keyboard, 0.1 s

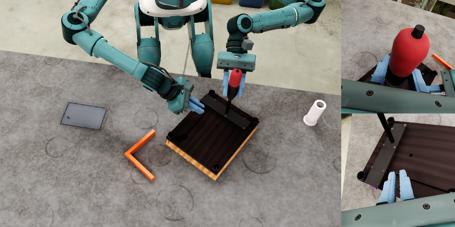R 103 976 648, 73 68 -6, -14 6 -99, 8. L 192 851 621, -11 52 -85, -99 0 12, 34. Base. Camera 1830, 0 84 54, 100 0 0

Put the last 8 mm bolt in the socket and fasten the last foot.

R> a16 r1 i3 e6 l1 x1 L> x24
